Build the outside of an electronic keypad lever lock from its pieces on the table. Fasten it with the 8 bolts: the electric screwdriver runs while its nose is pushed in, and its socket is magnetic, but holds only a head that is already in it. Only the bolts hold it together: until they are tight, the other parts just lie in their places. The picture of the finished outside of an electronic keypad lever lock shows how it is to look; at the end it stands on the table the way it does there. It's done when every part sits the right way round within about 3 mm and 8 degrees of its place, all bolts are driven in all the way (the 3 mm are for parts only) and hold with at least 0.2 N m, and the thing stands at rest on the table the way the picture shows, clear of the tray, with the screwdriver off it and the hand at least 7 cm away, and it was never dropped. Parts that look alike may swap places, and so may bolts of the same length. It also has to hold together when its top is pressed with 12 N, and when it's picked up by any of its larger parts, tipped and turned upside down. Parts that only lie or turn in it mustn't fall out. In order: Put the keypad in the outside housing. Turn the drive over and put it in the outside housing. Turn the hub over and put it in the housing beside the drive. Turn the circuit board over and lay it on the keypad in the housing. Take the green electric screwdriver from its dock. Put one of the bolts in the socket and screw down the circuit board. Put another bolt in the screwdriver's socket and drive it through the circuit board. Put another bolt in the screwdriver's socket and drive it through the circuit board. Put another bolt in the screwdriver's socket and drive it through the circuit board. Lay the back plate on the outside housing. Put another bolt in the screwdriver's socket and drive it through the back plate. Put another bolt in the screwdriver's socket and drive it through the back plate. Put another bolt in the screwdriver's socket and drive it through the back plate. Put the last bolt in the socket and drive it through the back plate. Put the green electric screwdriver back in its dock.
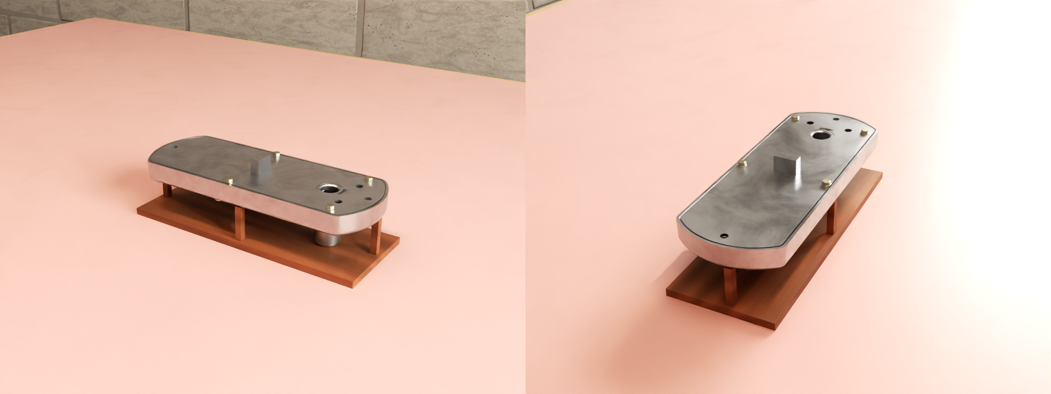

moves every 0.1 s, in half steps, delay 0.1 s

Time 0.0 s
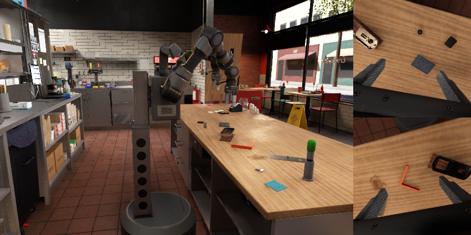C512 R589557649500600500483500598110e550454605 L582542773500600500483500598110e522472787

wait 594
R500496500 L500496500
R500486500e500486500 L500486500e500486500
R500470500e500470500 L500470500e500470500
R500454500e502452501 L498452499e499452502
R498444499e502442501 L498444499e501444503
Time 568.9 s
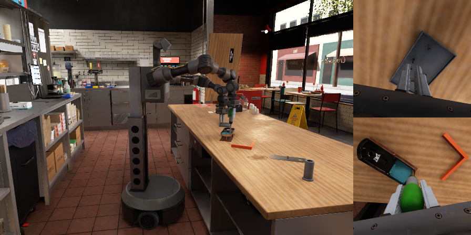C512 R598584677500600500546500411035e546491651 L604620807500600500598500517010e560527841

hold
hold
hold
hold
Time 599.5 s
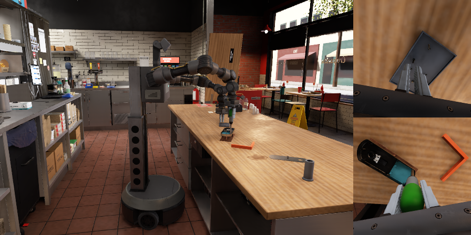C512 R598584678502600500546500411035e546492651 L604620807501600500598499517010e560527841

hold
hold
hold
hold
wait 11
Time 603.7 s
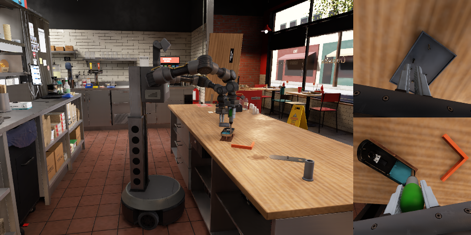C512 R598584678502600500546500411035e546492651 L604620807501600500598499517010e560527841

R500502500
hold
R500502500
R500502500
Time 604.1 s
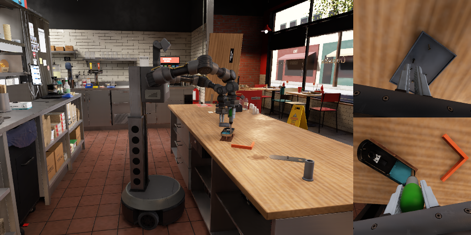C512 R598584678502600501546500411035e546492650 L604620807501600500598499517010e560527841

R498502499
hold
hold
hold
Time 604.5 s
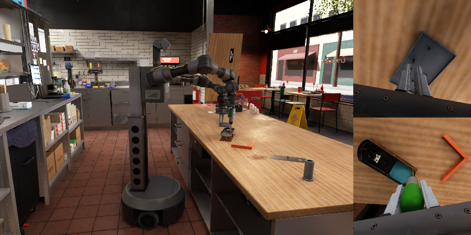C512 R598584678503600501546500411035e546492649 L604620807501600500598500517010e560527841

hold
R500502500
hold
hold
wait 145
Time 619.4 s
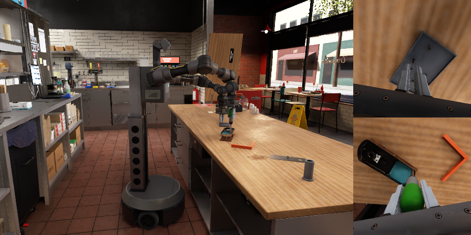C512 R598584677503600501546500411035e546492649 L604620807501600500598500517010e560527841

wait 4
R500504500
R500508500
hold
R500508500
hold
hold
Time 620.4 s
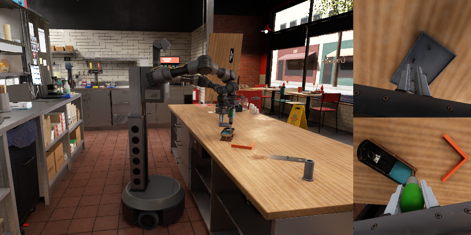C512 R598585678503600501546500411035e546492649 L604620807501600500598499517010e560527841

hold
hold
hold
R500508500
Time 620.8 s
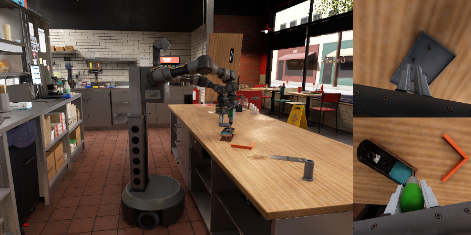C512 R598585678503600501546500411035e546492649 L604620807501600500598499517010e560527841

R500510500
hold
hold
R500510500 L500506500
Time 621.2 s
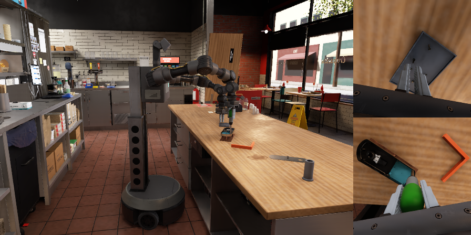C512 R598585678503600501546500411035e546492649 L604620807501600500598499517010e560527841

L502514501500498500500
L502524501500496500500
R500510500 L503530499
L501528498499498502500
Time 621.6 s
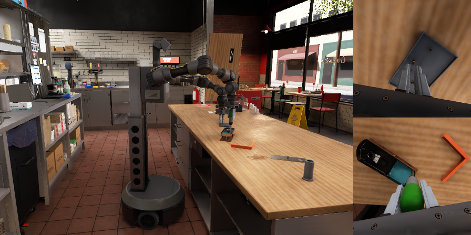C512 R598585678503600501546500411035e546493649 L604622807501600500598499518010e560528840

L503518499
R501510498 L502508501
hold
R500512500
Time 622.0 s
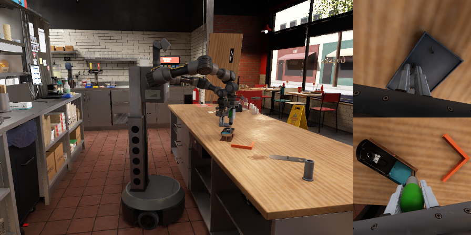C512 R598585678503600501546500411035e546493649 L604626807500600499598500519010e560531839

L500502500502500501489
hold
hold
hold
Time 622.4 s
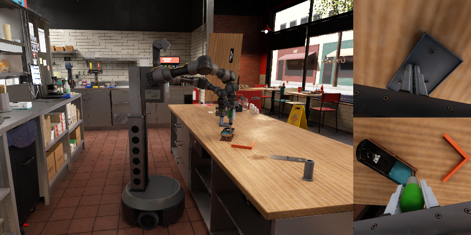C512 R598586678503600501546500411035e546493649 L604626807500600500598500519001e560531838

hold
hold
hold
R501512498
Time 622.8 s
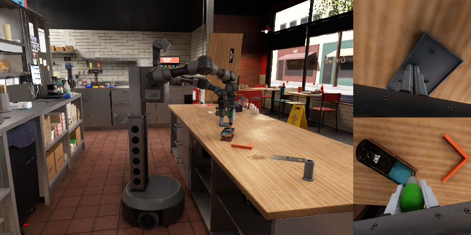C512 R598586678503600501546500411035e546493649 L604626807500600500598500519001e560531838

hold
hold
hold
hold
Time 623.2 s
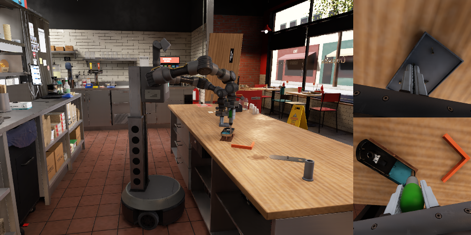C512 R598586678503600501546500411035e546493649 L604626807500600500598500519001e560531838

hold
R500512500
hold
hold
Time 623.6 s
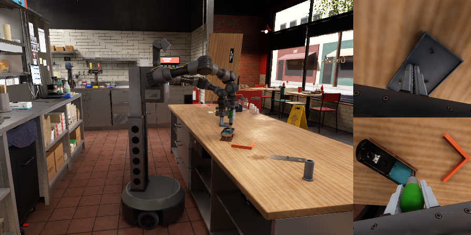C512 R598586678503600501546500411035e546493649 L604626807500600500598500519001e560531838

hold
hold
hold
hold
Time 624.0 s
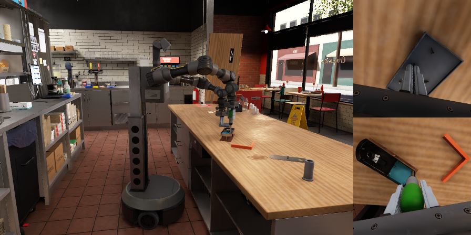C512 R598586678503600501546500411035e546493649 L604626807500600500598500519001e560531838

hold
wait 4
Re502522492
hold
hold
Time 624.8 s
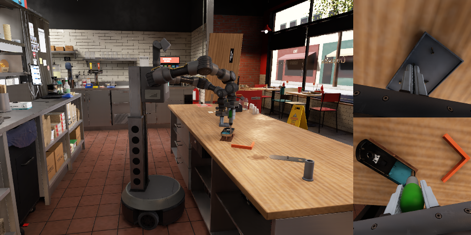C512 R598586678503600501546500411035e546494649 L604626807500600500598500519001e560531838

hold
hold
R500512500
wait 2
R501510498500498500500
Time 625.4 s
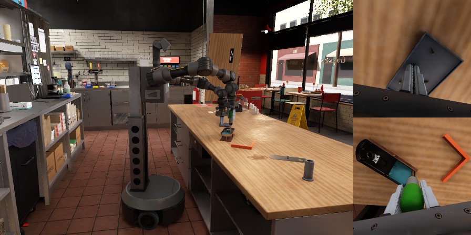C512 R598586678503600501546500411035e546495648 L604626807500600500598500519001e560531838

R501508498500496500500
R501502498500494500500
R501496498500492500500
R501492498
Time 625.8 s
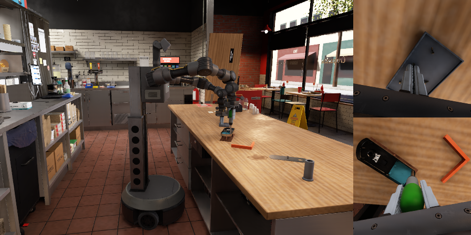C512 R598585678503600501548500413035e546495648 L604626807500600500598500519001e560531838

R500490500
R500488500
hold
R499492502500498500500
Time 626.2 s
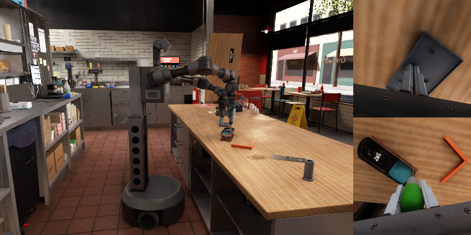C512 R598584677503600501550500413035e546494648 L604626807500600500598500519001e560531839

hold
hold
hold
hold
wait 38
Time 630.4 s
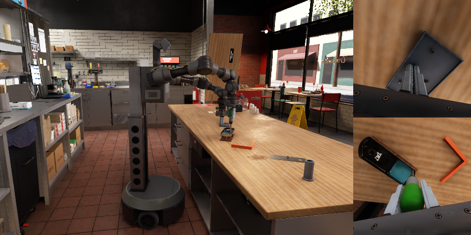C512 R598584678503600501551500414035e545493648 L605626807500600500598500519001e560531839

hold
hold
hold
hold
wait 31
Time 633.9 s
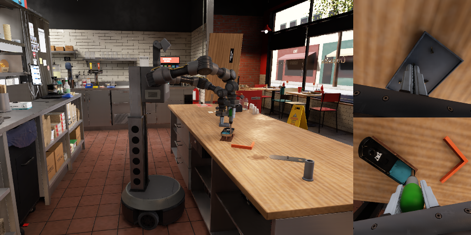C512 R598584678503600501551500414035e545493648 L605626807500600500598500519001e560531839

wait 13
R500496500 L500500500
R501488498 L500494500
R500476500 L499486497498504499500
R499462502 L497476494494512499500
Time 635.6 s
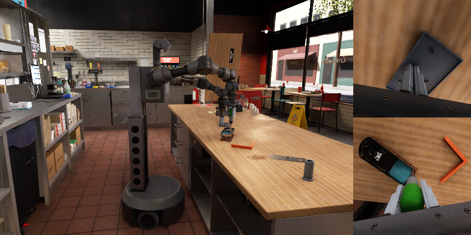C512 R598582677502600502551500414035e545493648 L605626807500600500598500519001e560530839

R497452510 L493470487489526499500
R495450522 L492468477482544499500
R492456539 L490474465475562495500
R489466553 L487482457468578492500e490484535
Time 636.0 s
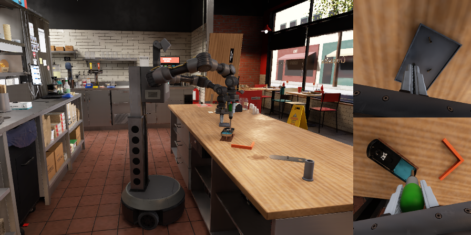C512 R598574680503600502551500414035e544488649 L603620803500600491600500497001e559527842

R488474564 L486486451462588486500
R488478568 L485486453460590481500
R488478571 L483486452462588474500
R487480573e508474548 L482486449461586467500
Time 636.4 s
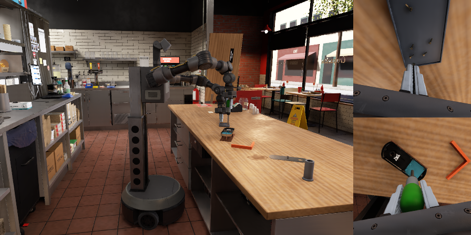C512 R595569693503600501551500414035e545485655 L601617794498595468581483444001e557525849

R486480572e506468551 L483486447459586462500
R483482573 L485484448460582457500
R483482573 L485484448460578453500
R483480573 L485484448460576448500
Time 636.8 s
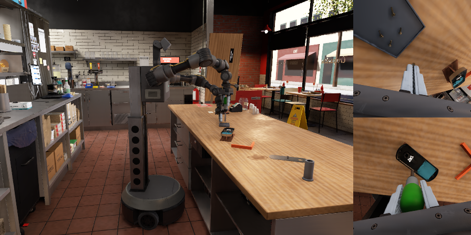C512 R593566707503600501551500414035e547480664 L598614784497584445530449420001e554526855

R486480572 L484484450458572443500
R484482571 L484482450459568438500
R484482571 L483482452459564434500
R485480574e497484560 L483484452458560431500
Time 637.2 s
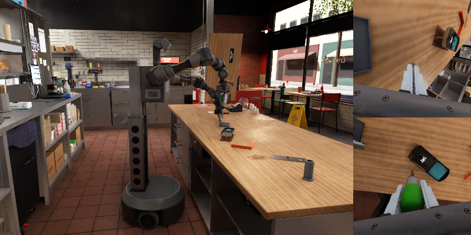C512 R590562721502600501551500414035e548478674 L595611774495567426467429437001e552530858

R487484570e493478562 L484484455458554427500
R488492564 L483482456457548424500
R488502551 L484478455456544421500
R490512538 L486480451457540420500
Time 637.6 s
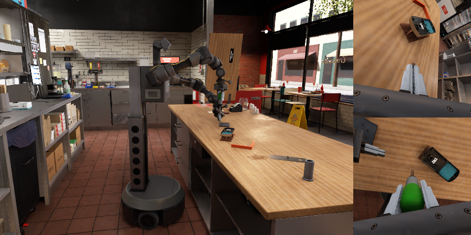C512 R587560735503600501551500414035e547475686 L592607765494547412418447477001e550536859

R496518520e503506520 L487482449461532426500
R498518508 L486486447468522437500
R497512501 L490488444476514453500
R497506501 L492492436485508469500
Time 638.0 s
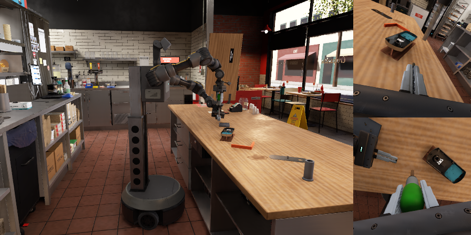C512 R586564739502600501551500414035e547477690 L589604755494527404401490504001e550544855

R498502499 L494496435493504484500
L495498438
L496500452
R500498500 L496500470
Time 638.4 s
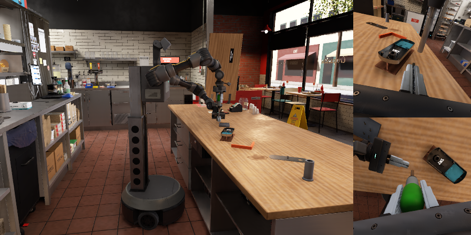C512 R586565739503600502551500414035e548478690 L588603742493523403400500507001e552548848

L497500485
L498500492
hold
hold
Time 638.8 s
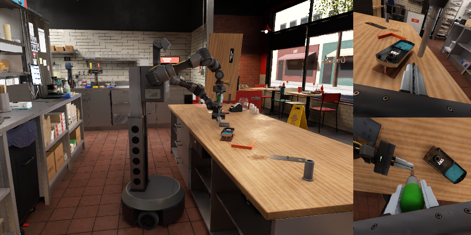C512 R586565739503600501551500414035e548478690 L588604739493523403400500507001e552548845

hold
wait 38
R504506500499500502500
R510514503
R512518507
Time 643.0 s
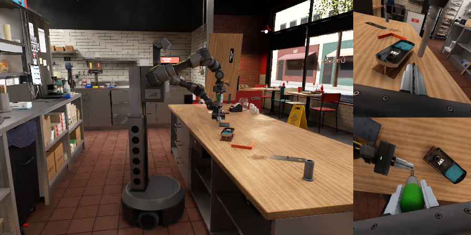C512 R586565739502600501551500414035e548478690 L588604739493523403400500507001e552548845

R510516508497500501500
R503510504498500499500
R497506501497500496500 L498498499
R495502497500500496500
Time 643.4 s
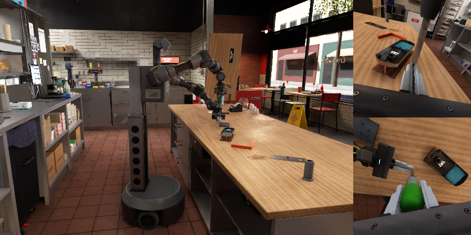C512 R588569740501600500551499414035e549481694 L588604739493523403400500507001e552548845

R497502496504502497500
R499502497504506500500 L500498500
R501502498503512504500
R501502498501520503500
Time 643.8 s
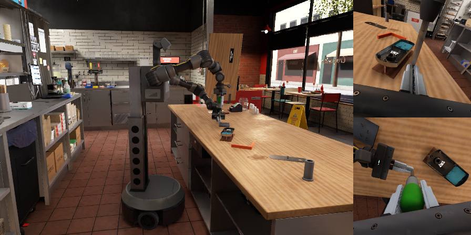C512 R588569739503600501549499413035e549481691 L588604739493523403400500507001e552548845

R498502499500530500500
R498502499500534500500
R498500499500536500500
R500500500500536500500
